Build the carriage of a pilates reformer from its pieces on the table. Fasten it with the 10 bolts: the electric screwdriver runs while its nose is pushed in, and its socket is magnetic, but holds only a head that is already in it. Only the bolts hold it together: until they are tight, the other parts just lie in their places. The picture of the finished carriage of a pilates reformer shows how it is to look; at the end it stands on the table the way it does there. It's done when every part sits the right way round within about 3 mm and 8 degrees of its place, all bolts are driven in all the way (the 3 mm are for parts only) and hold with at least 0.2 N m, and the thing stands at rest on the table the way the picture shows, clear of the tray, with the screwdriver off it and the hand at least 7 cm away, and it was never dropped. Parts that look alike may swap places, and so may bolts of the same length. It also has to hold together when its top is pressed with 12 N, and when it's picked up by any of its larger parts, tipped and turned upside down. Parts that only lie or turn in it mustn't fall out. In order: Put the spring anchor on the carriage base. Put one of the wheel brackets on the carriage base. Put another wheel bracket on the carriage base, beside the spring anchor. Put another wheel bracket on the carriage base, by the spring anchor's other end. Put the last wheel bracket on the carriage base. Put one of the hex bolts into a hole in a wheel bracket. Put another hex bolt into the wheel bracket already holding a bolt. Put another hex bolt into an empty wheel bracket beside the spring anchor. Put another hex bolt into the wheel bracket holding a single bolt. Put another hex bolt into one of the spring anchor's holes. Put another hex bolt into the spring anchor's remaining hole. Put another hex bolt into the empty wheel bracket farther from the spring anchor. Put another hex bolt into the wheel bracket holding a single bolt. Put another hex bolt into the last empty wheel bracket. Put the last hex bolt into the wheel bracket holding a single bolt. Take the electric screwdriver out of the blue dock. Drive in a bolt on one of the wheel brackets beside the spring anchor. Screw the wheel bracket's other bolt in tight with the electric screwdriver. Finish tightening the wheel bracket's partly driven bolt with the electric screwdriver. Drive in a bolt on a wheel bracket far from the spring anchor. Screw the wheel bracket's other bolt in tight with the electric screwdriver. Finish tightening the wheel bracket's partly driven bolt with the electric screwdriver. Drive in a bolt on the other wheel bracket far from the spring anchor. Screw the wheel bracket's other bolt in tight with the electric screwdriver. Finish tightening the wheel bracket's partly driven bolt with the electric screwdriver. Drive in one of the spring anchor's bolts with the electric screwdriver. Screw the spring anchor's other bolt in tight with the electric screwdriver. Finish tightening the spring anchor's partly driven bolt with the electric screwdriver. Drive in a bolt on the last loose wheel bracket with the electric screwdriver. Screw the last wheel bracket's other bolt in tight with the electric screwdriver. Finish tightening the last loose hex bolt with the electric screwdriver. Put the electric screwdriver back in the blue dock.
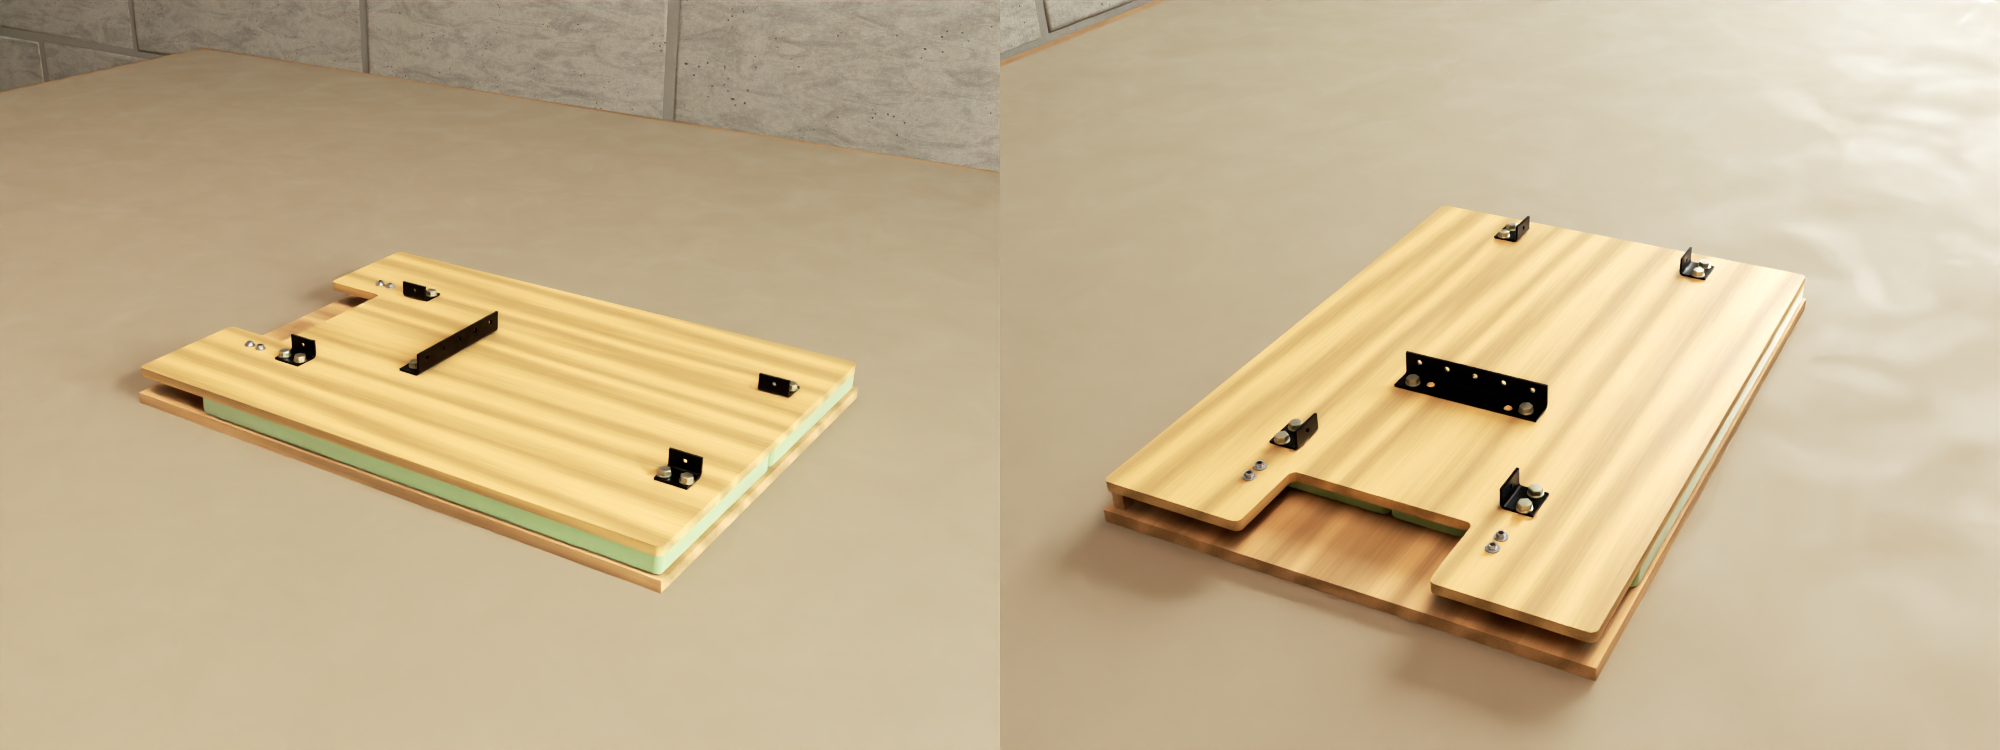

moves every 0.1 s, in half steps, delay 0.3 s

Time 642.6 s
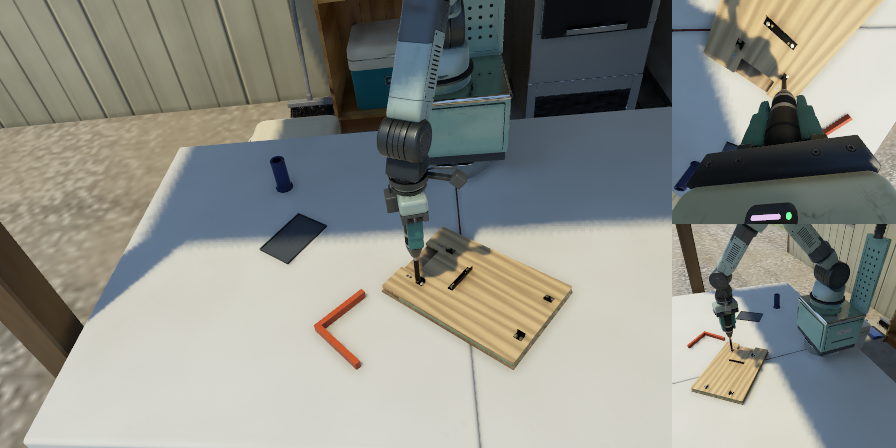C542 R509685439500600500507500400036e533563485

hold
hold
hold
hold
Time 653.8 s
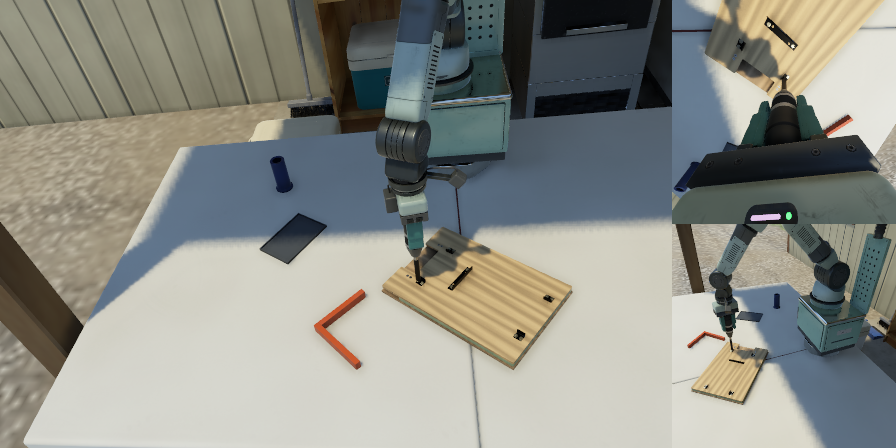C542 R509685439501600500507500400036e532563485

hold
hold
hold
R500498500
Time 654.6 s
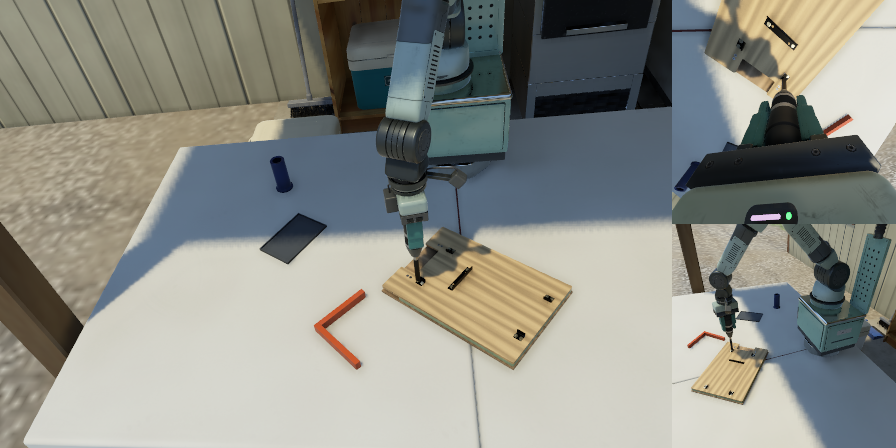C542 R509685439500600500507500400036e533563485

R501500506
R499498508
R499498504
R503502496
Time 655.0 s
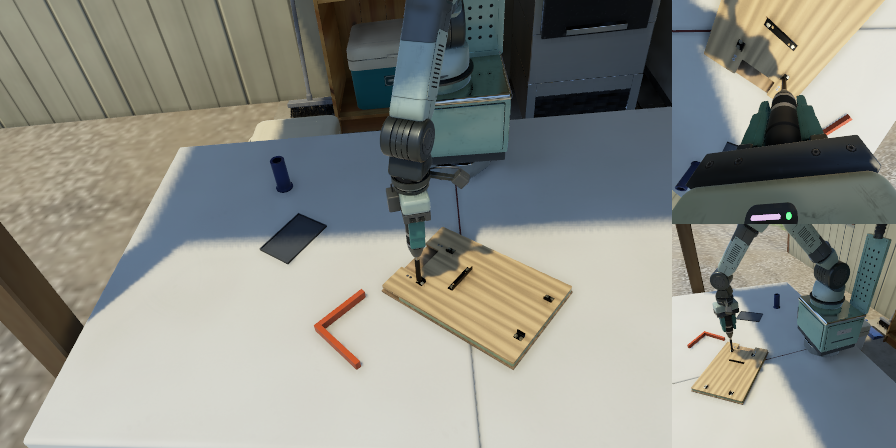C542 R510685439499600499507499400036e534563485

R501504494
R495504495
R492504497
R498502500
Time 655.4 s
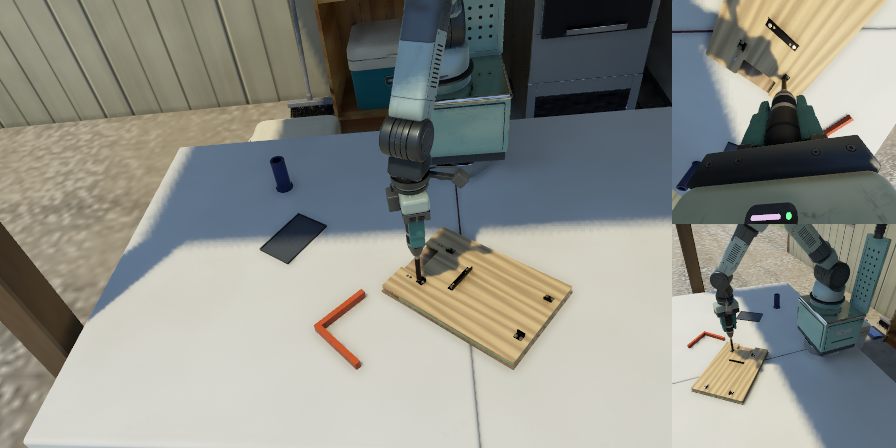C542 R510685439500600501507501400036e534563485

R500502500
R498502500
R494502497
R492500497
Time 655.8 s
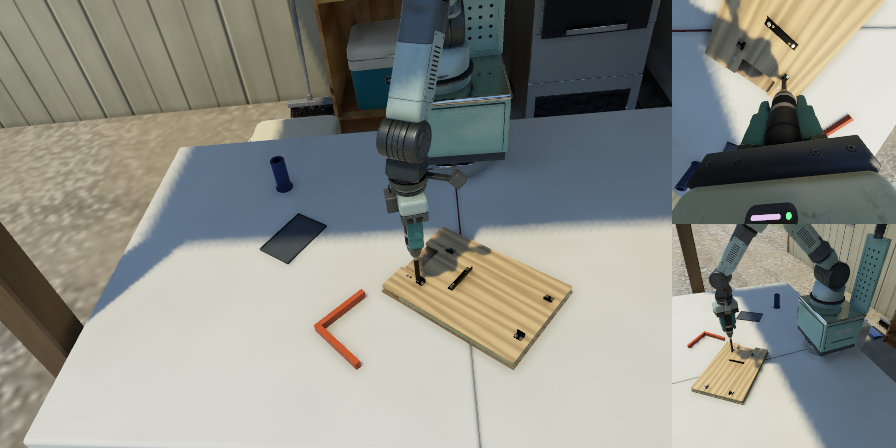C542 R509685439500600500507500400036e533563485

R494502497
R500504500
hold
R500500500
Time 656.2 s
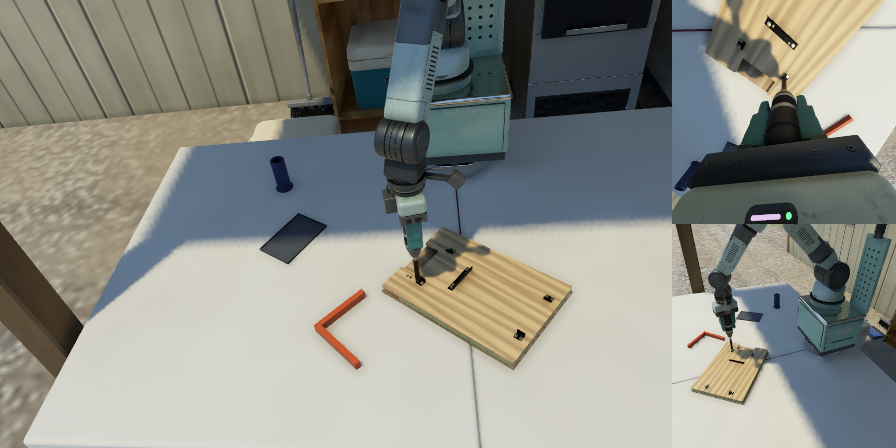C542 R509685439502600501507501400036e532563485

hold
hold
hold
hold
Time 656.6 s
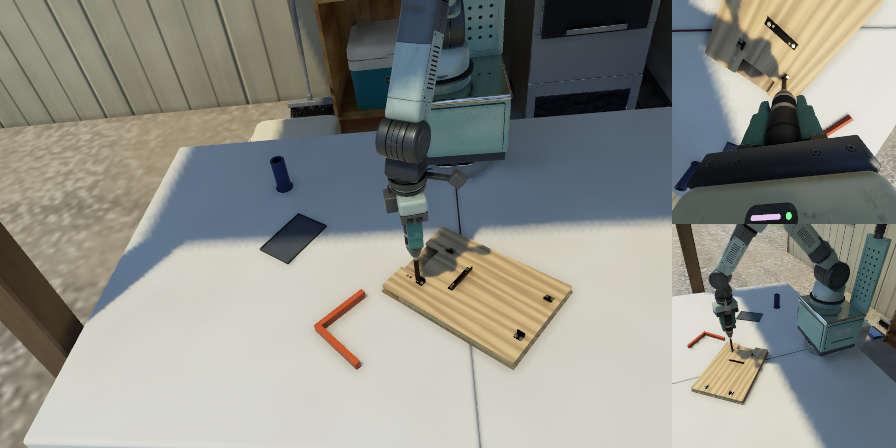C542 R509685439501600500507500400036e532563485

hold
hold
hold
hold
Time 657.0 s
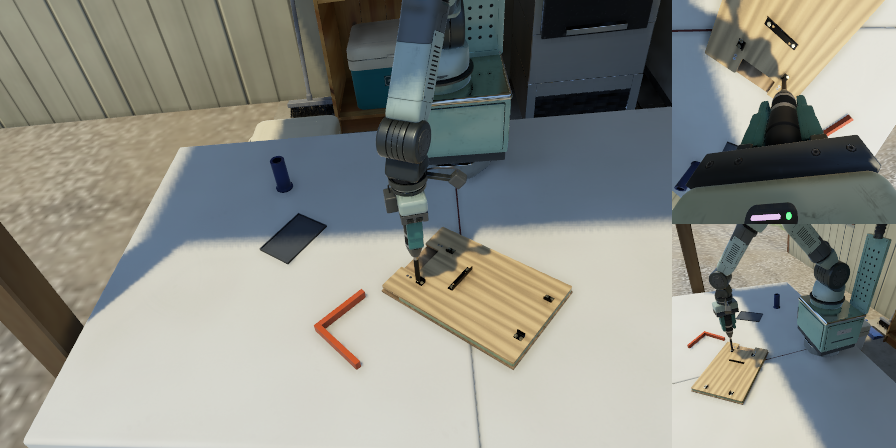C542 R509685439501600501507500400036e532563485

hold
hold
hold
R498504500
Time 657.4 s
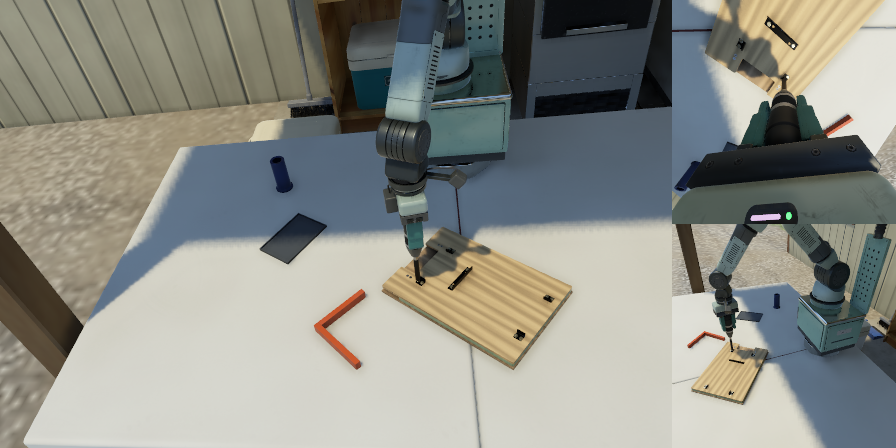C542 R509685439501600501507500400036e532563485

R498506500
R498508500
R500508500
R498510500
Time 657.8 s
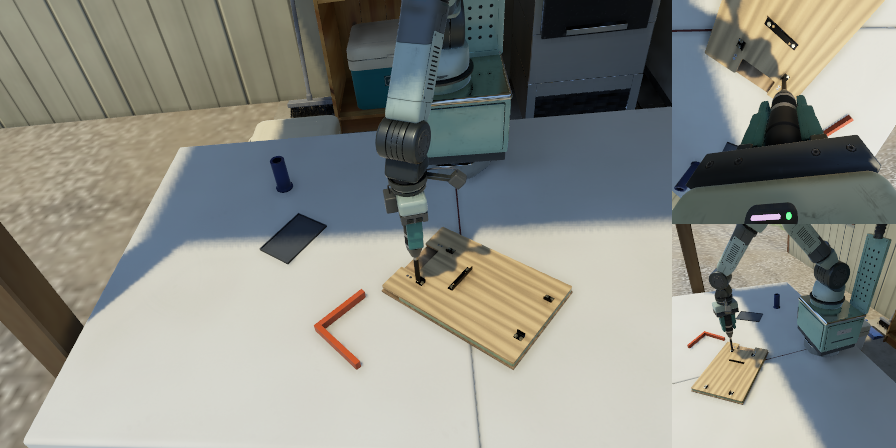C542 R509685439501600500507500400036e532563485

R498510500
hold
hold
hold
